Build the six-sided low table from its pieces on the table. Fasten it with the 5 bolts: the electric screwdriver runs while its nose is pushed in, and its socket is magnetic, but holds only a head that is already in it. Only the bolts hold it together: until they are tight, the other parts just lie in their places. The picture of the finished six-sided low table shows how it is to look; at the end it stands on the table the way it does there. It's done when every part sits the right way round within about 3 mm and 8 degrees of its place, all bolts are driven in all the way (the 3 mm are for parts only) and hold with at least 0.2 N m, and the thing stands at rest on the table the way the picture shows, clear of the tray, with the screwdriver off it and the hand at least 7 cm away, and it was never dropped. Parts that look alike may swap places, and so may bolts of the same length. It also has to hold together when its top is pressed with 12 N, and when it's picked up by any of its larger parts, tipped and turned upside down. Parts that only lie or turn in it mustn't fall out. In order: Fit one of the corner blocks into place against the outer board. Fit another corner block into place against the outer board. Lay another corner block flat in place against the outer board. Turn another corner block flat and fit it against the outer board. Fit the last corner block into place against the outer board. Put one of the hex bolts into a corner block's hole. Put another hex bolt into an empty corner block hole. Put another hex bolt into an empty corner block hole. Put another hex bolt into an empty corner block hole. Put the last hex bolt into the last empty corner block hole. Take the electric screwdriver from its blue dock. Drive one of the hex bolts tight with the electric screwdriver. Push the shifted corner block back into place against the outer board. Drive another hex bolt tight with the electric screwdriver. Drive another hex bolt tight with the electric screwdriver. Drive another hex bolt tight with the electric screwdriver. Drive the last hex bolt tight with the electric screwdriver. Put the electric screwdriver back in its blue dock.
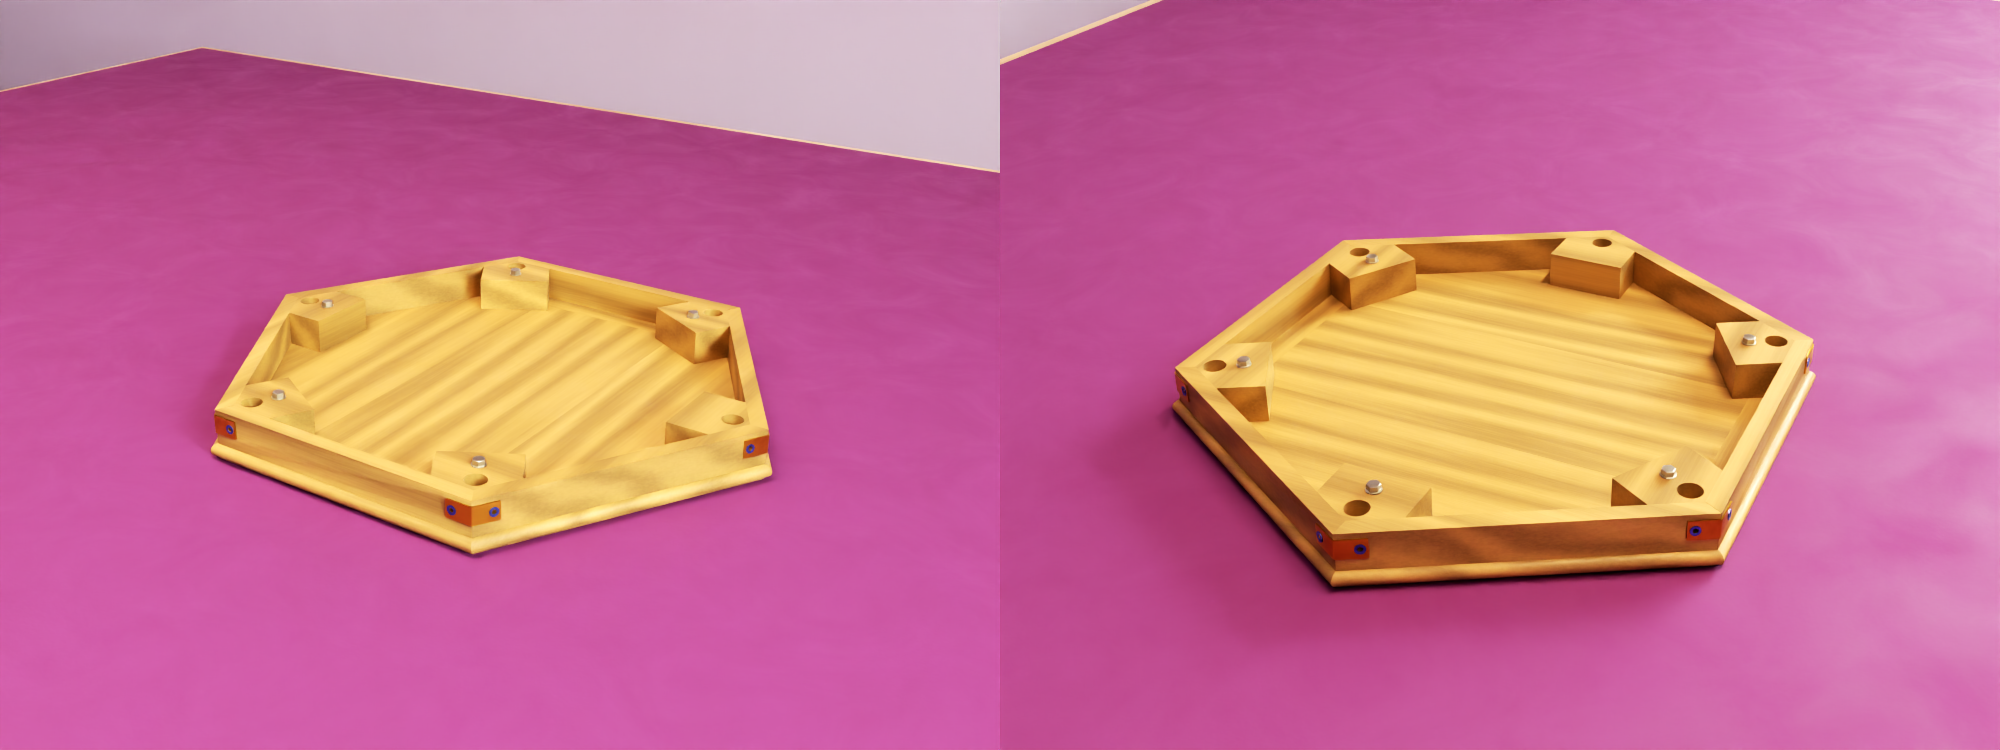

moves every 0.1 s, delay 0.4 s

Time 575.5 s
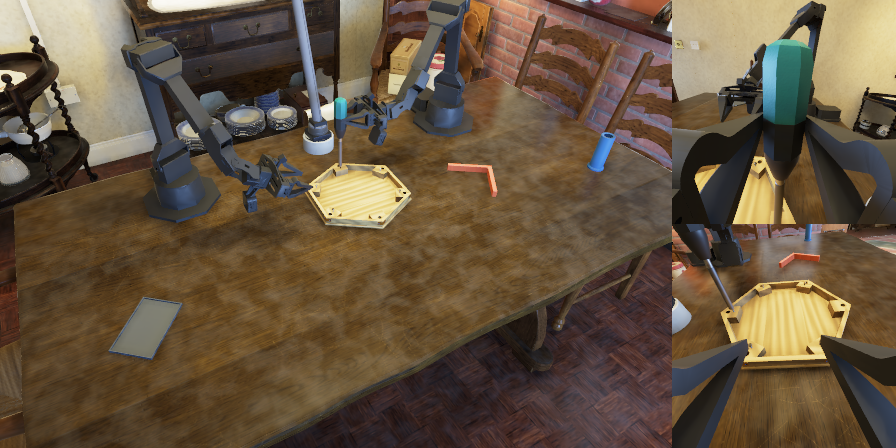C541 R484687513576550541549497413066 L503663555408499460460503592033

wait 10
L501497499
hold
hold
hold
hold
hold
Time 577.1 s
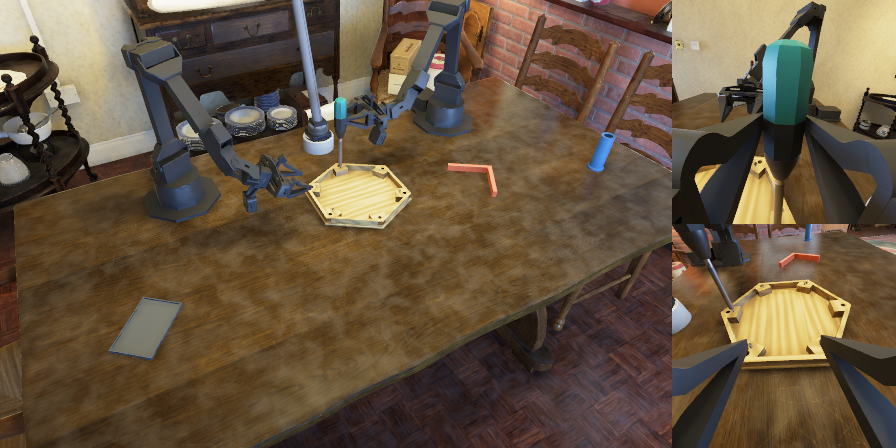C541 R484687513576550541549497413066 L503663555408499460460503592033

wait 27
L501494500
L502486501498500502500
L504479501497499503500
L503484501
L503490500498499502500
L502493500
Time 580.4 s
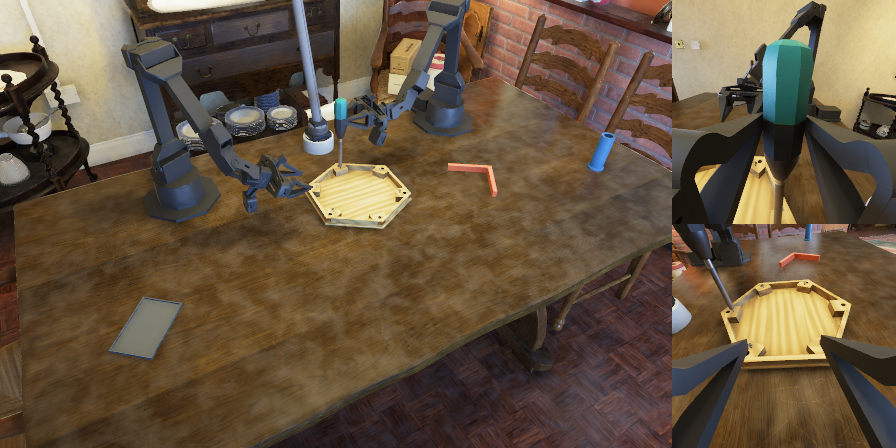C541 R484687513576550541549497413066 L503663555408499460460503592033

L502495501498500502500
hold
R502497500
L501494499499500502500
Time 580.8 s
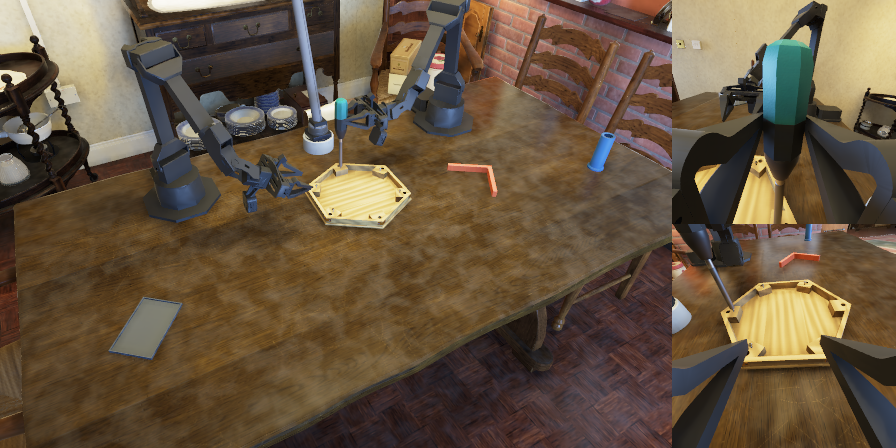C541 R484687513576550541549497413066 L504664555409499459459502591033

L501494499
hold
hold
hold
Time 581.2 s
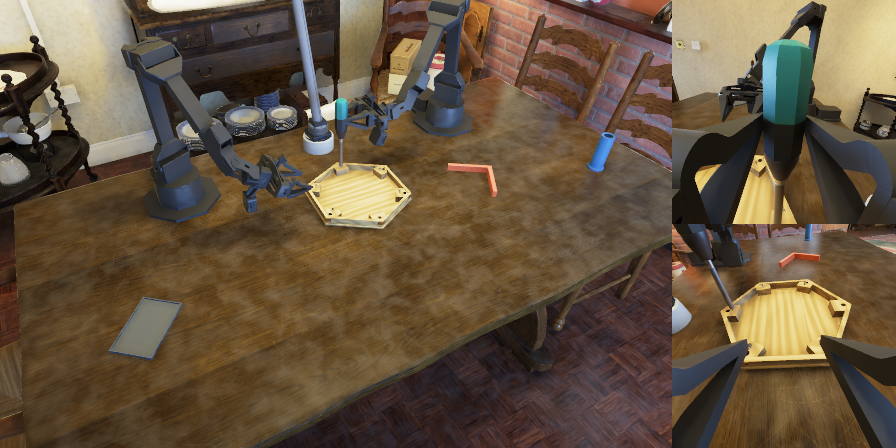C541 R484687513576550541549497413066 L504664555409498460460503591033

hold
hold
hold
hold
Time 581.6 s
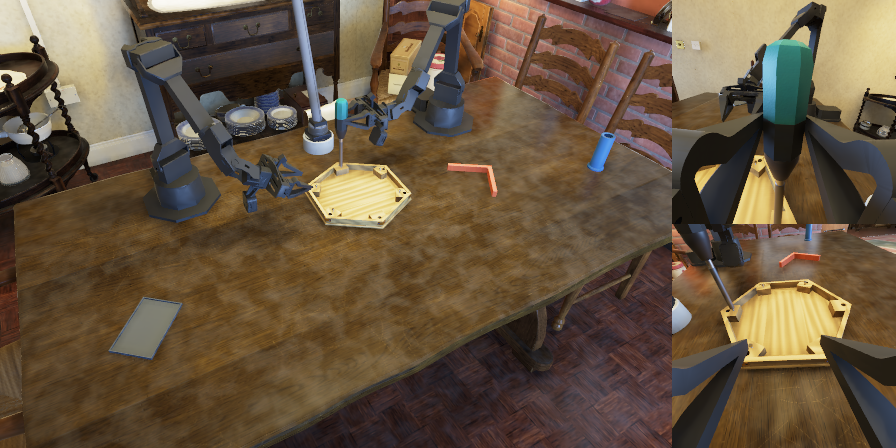C541 R484687513576550541549497413066 L504664555409498460460503591033

hold
hold
hold
hold
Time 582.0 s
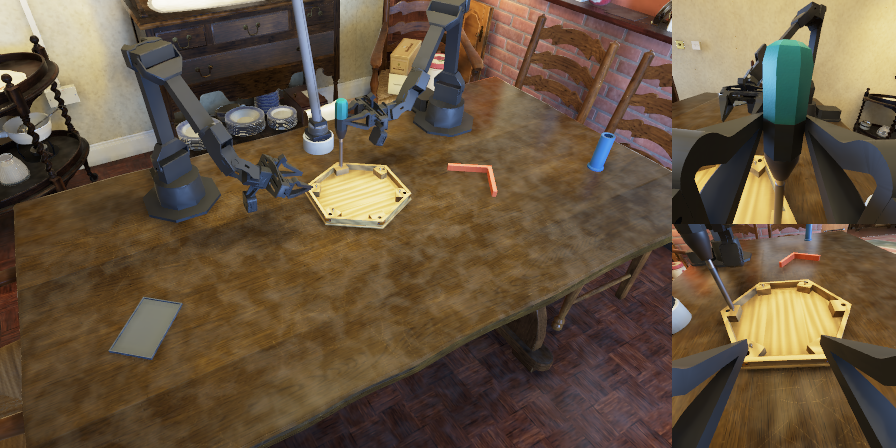C541 R484687513576550541549497413066 L504664555409498460460503591033

hold
hold
hold
hold
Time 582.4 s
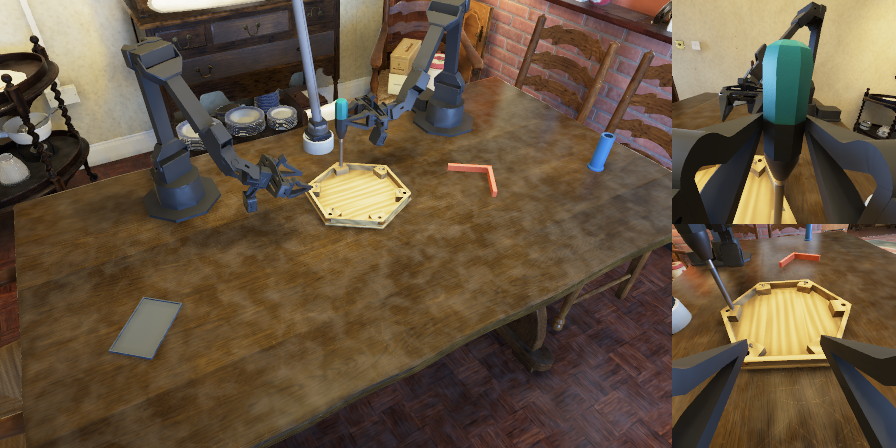C541 R484687513576550541549497413066 L504664555409498460460503591033

hold
hold
hold
hold
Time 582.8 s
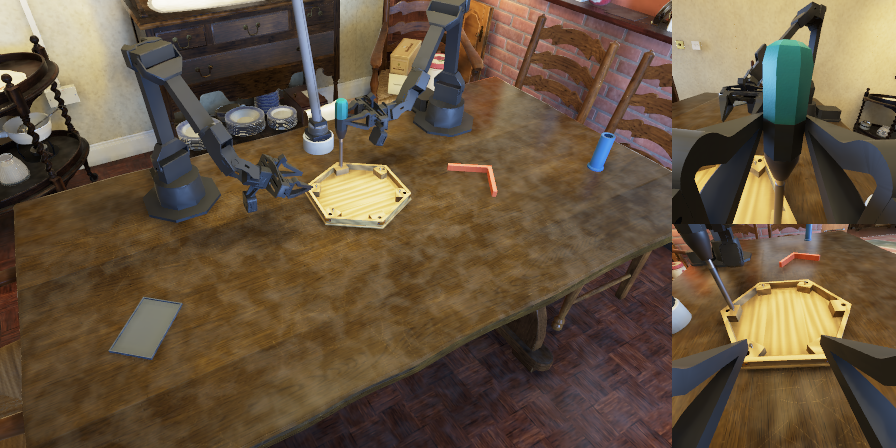C541 R484687513576550541549497413066 L504664555409498460460503591033

hold
hold
hold
hold
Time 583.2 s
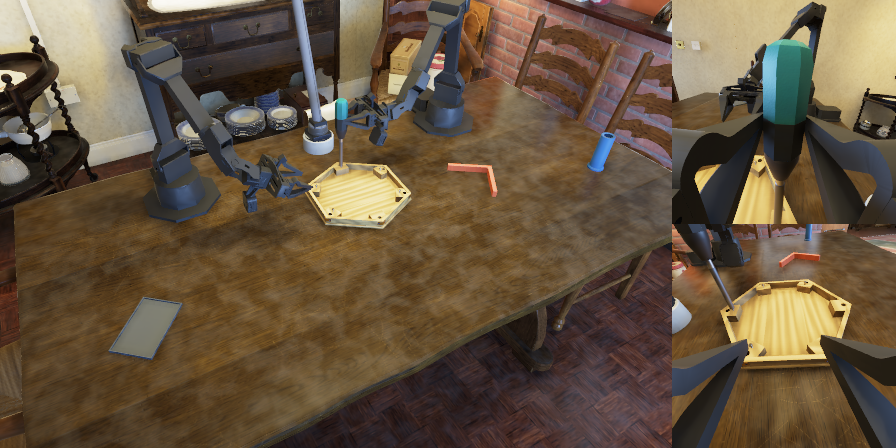C541 R484687513576550541549497413066 L504664555409498460460503591033

hold
hold
hold
hold
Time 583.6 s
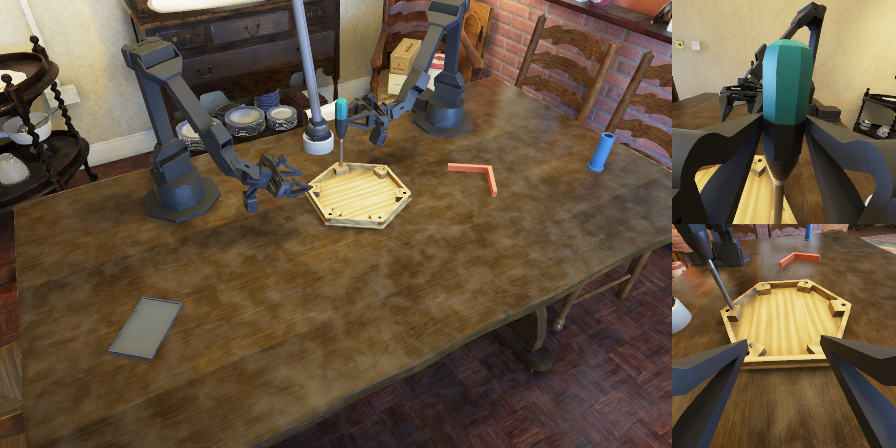C541 R484687513576550541549497413066 L504664555409498460460503591033

hold
hold
hold
hold
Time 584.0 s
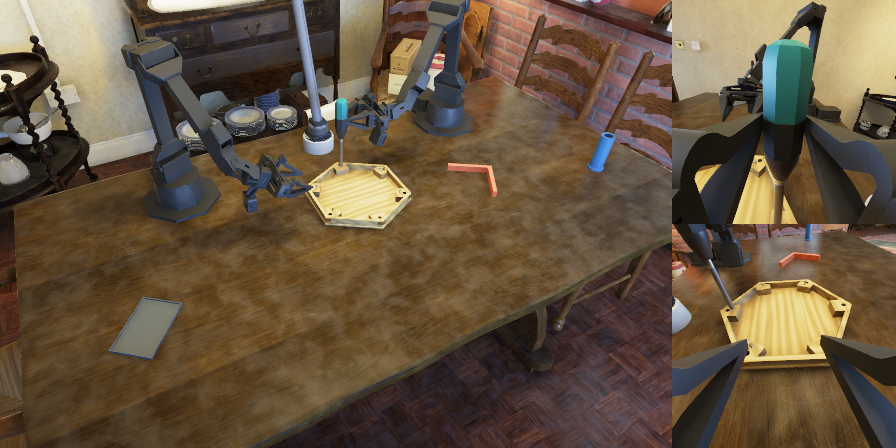C541 R484687513576550541549497413066 L504664555409498460460503591033

hold
hold
hold
hold
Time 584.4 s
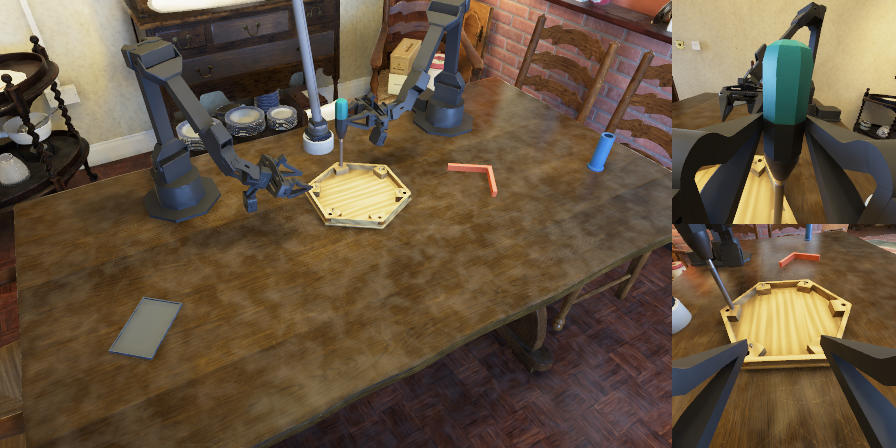C541 R484687513576550541549497413066 L504664555409498460460502591033

hold
hold
hold
hold
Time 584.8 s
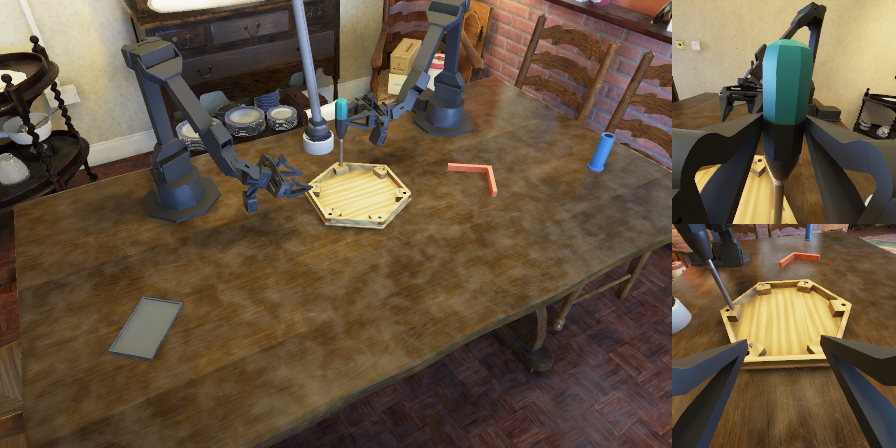C541 R484687513576550541549497413066 L504664555409498460460502591033

hold
hold
hold
hold
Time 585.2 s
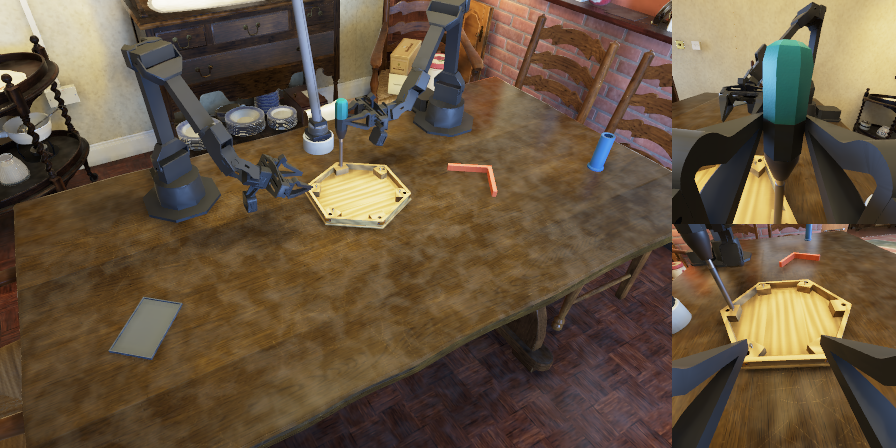C541 R484687513576550541549497413066 L504664555409498460460502591033

hold
hold
hold
hold
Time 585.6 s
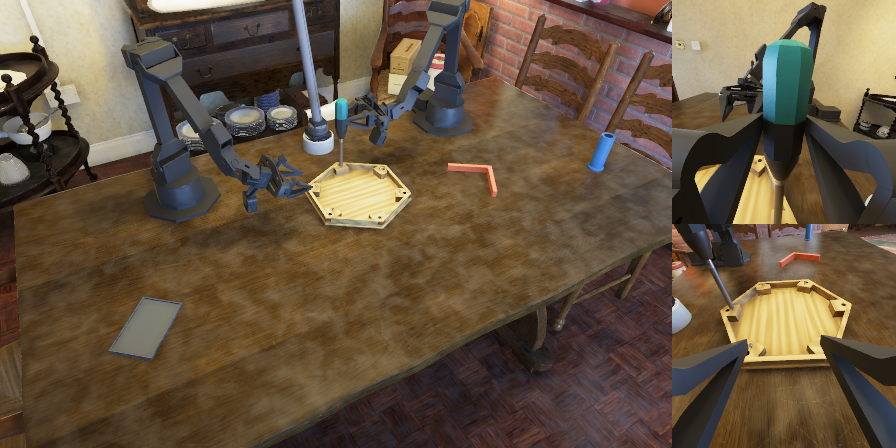C541 R484687513576550541549497413066 L504664555409498460460502591033

L500495499
L499496499499500501500
L498499499499500500500
L499504500500500499500
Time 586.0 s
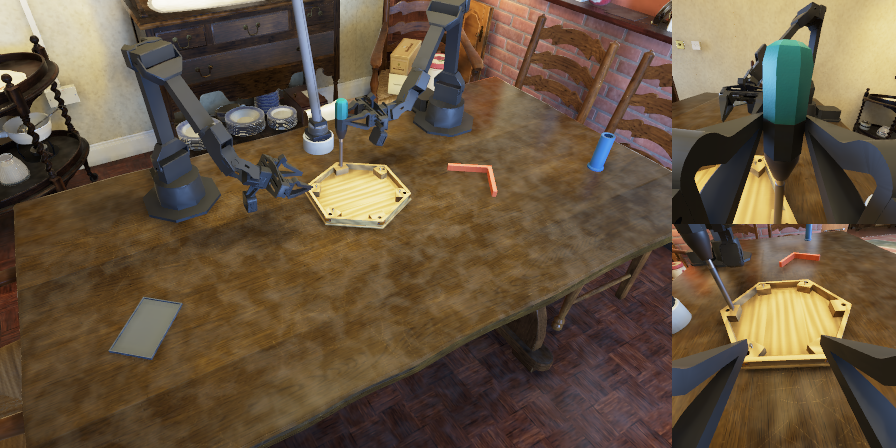C541 R484687513576550541549497413066 L504664555409498460460502591033

L499509501
L500511501501500498500
L501511501
L501510501501500497500
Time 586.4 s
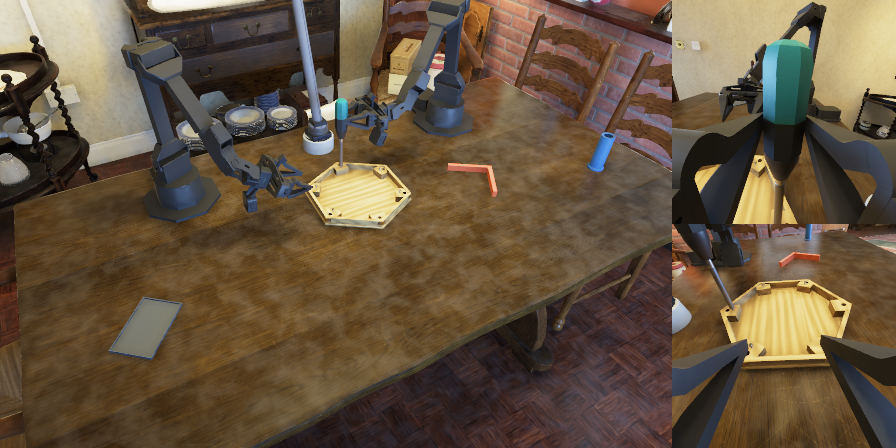C541 R484687513576550541549497413066 L504664555409498460460502591033

hold
L500510501
hold
hold
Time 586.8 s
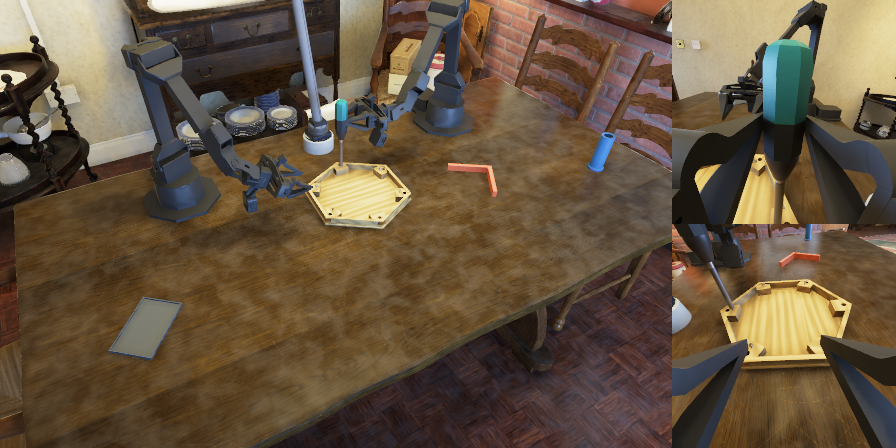C541 R484687513576550541549497413066 L504665555409498460460502591033

L500511501
hold
hold
L501512501
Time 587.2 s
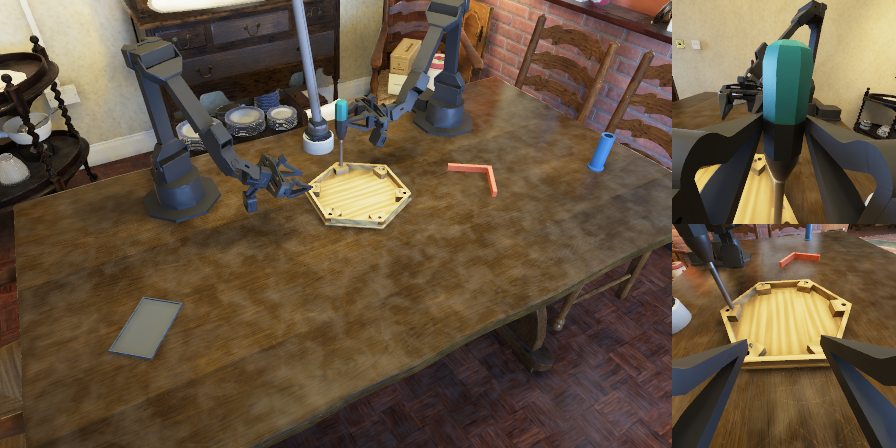C541 R484687513576550541549497413066 L504665555409499460460502591033

hold
L501512500
hold
hold
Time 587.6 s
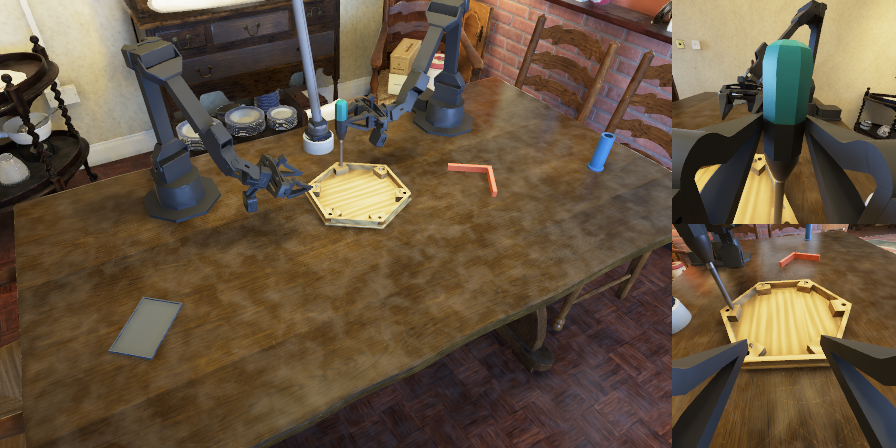C541 R484687513576550541549497413066 L504665555409499460459503591033

hold
hold
L501513500
hold
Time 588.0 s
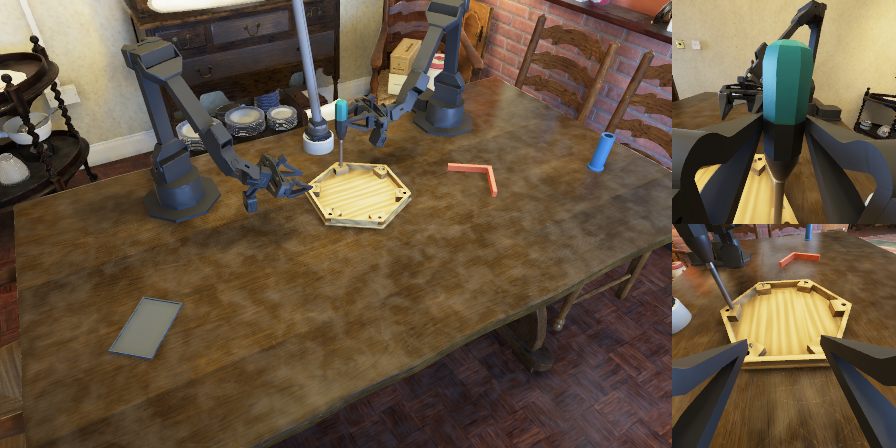C541 R484687513576550541549497413066 L504665555409498460460503591033

L501514500
hold
hold
hold
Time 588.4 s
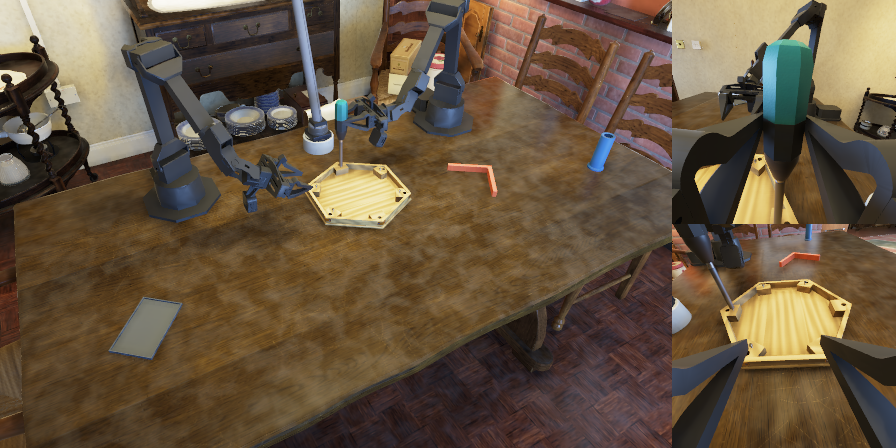C541 R484687513576550541549497413066 L504665555409498460460503591033

hold
L501515499
hold
hold
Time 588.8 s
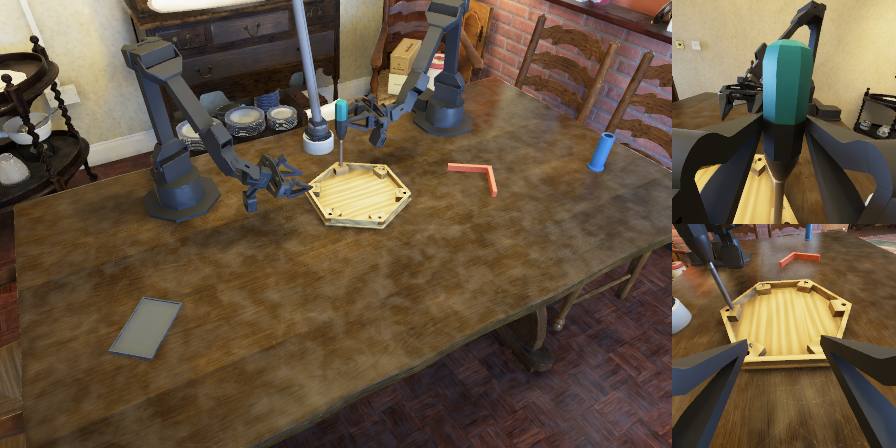C541 R484687513576550541549497413066 L504665555409498460460503591033

hold
hold
L502515499
hold
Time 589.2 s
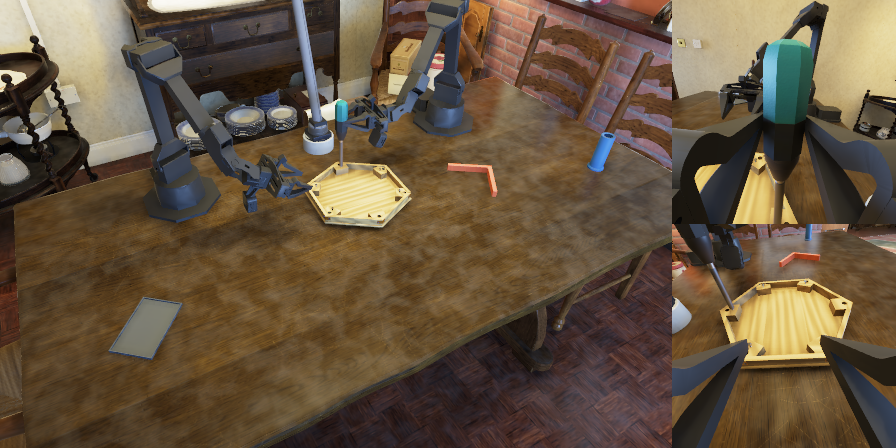C541 R484687513576550541549497413066 L503665555408498460460502592033

hold
hold
hold
hold
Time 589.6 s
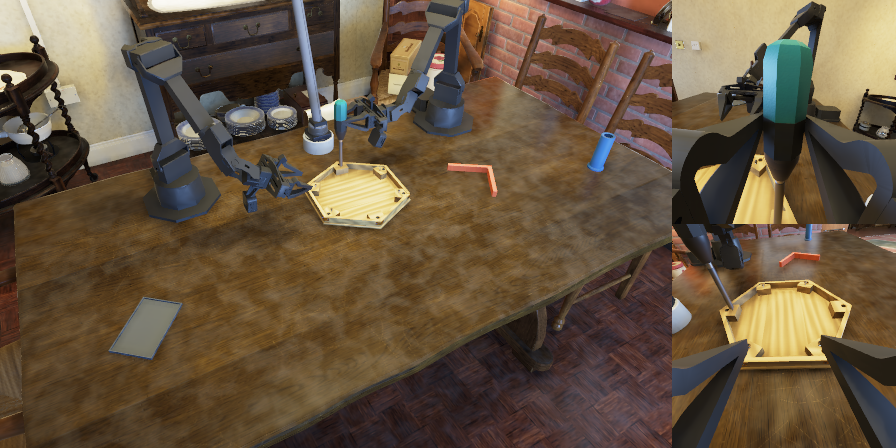C541 R484687513576550541549497413066 L503665555408498460460502592033

hold
hold
hold
hold
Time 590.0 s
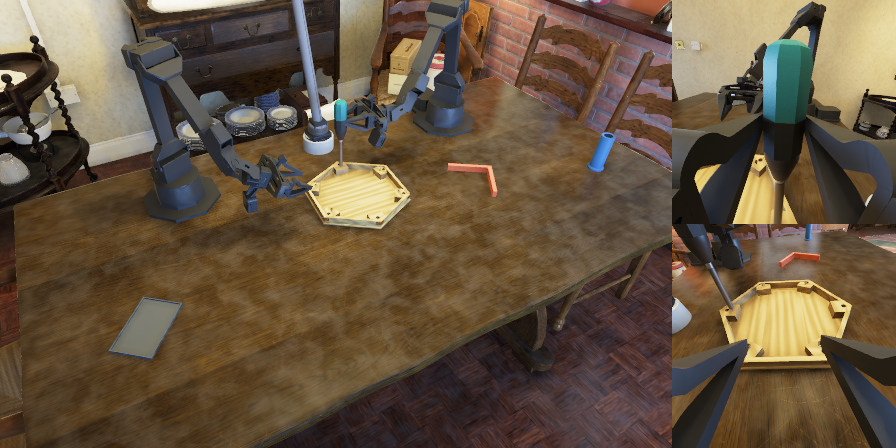C541 R484687513576550541549497413066 L503665555408497460460502592033

hold
hold
hold
hold
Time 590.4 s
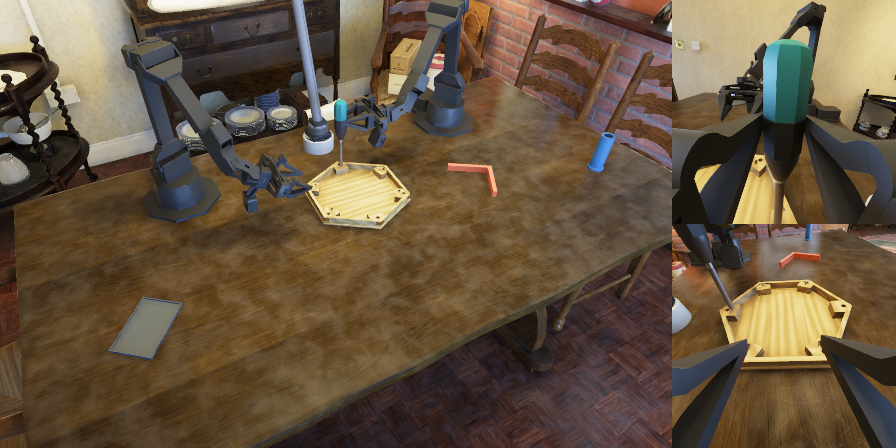C541 R484687513576550541549497413066 L503665555408497460460502592033

hold
hold
hold
hold
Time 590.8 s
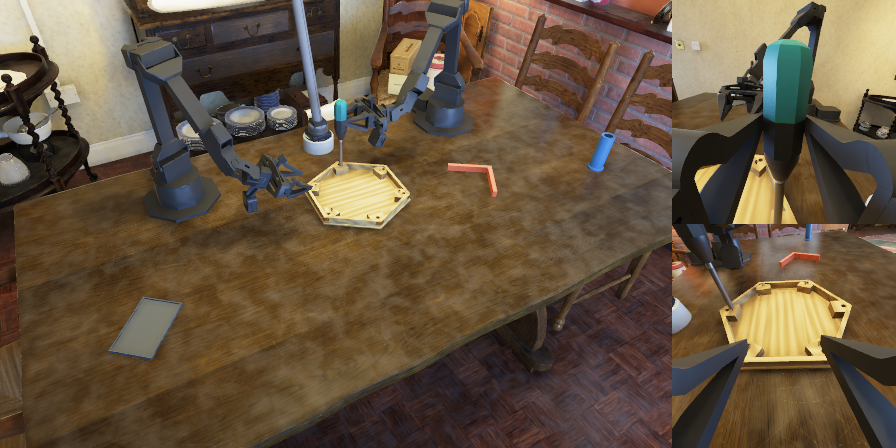C541 R484687513576550541549497413066 L503665555408497460460502592033

hold
hold
hold
hold
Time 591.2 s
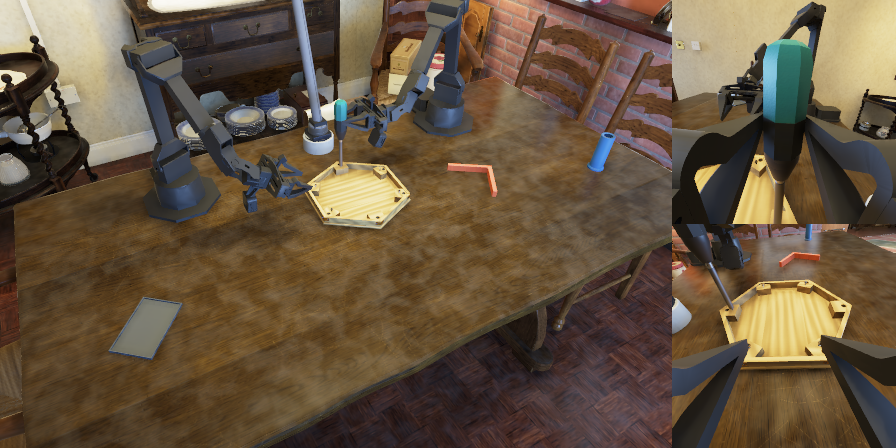C541 R484687513576550541549497413066 L504665555408497460460502592033

hold
hold
hold
hold
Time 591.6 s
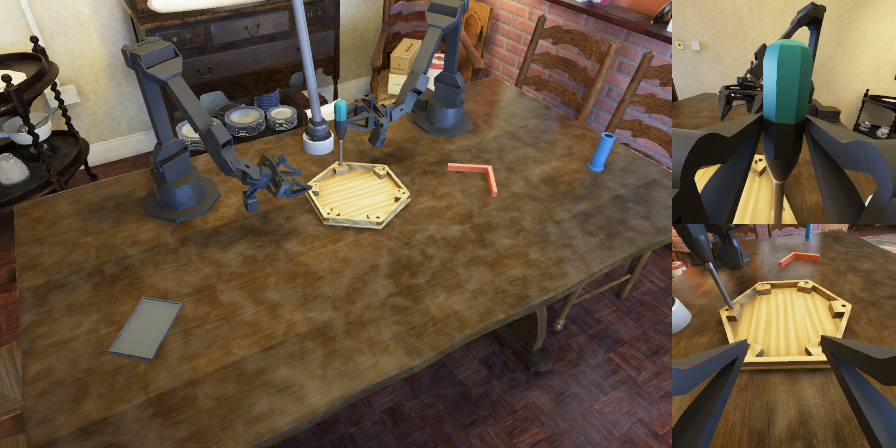C541 R484687513576550541549497413066 L504665555408497460460502592033

hold
hold
hold
hold
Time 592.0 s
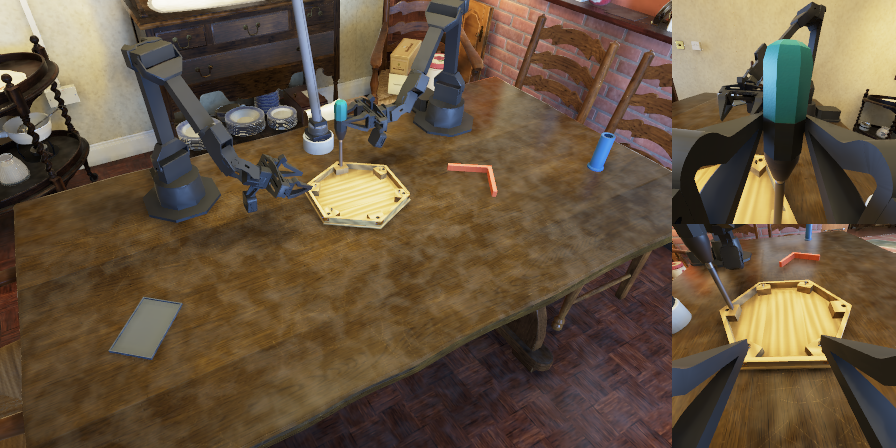C541 R484687513576550541549497413066 L504665555408497460460502592033

hold
hold
hold
hold
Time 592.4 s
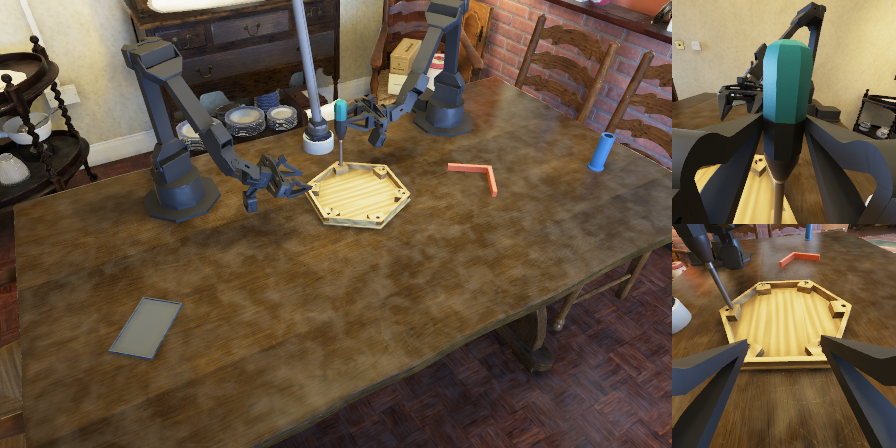C541 R484687513576550541549497413066 L504665555408497460460502592033

hold
hold
hold
hold
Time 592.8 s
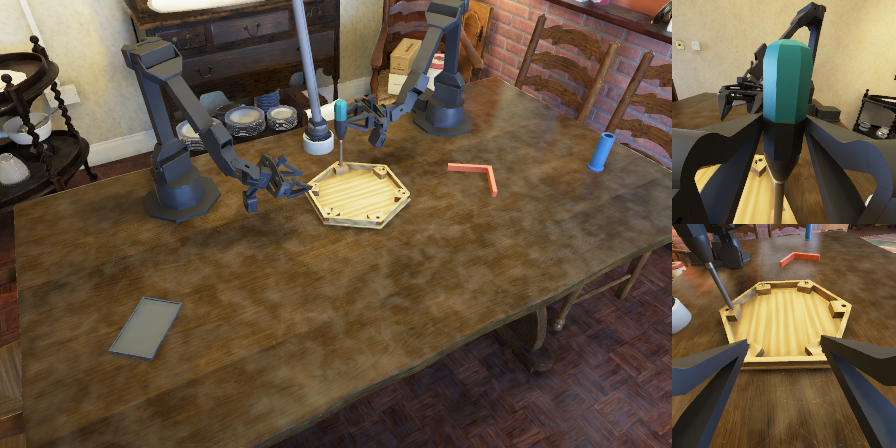C541 R484687513576550541549497413066 L504665555408497460460502592033

hold
hold
hold
hold
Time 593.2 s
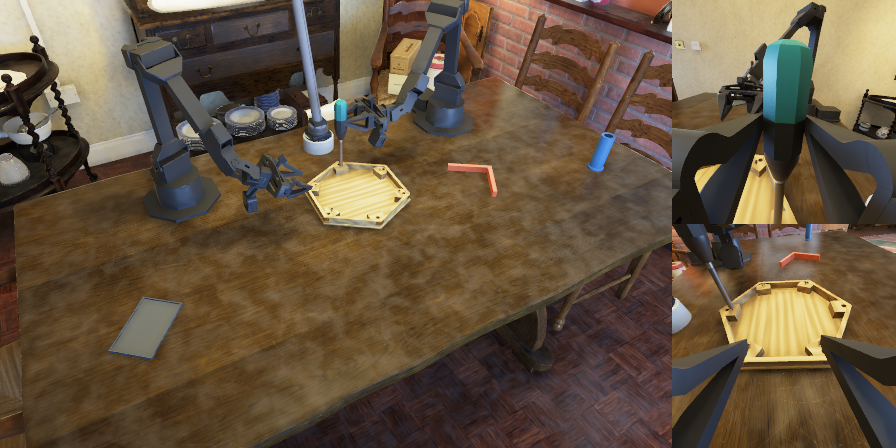C541 R484687513576550541549497413066 L504665555408497460460502592033

hold
hold
hold
hold
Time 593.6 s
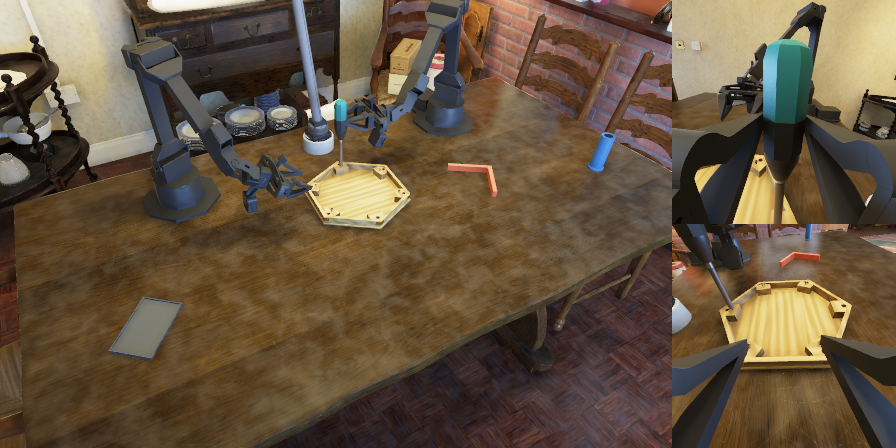C541 R484687513576550541549497413066 L504665555408497460460502592033

hold
hold
hold
hold
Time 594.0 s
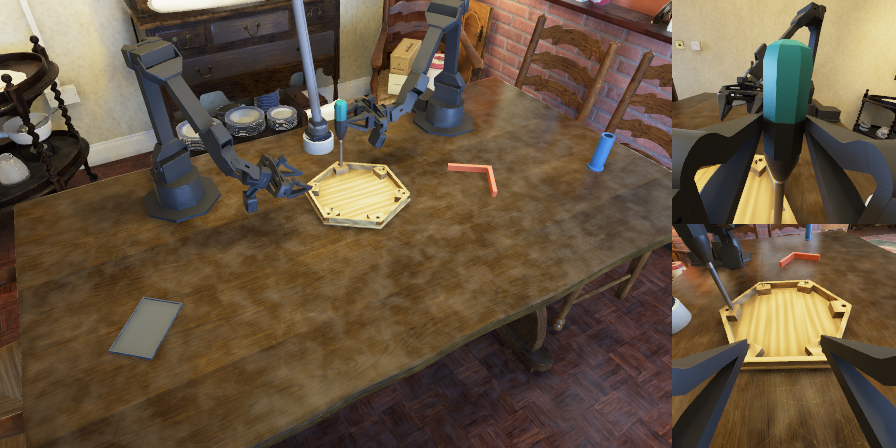C541 R484687513576550541549497413066 L504665555408497460460502592033

hold
hold
hold
hold
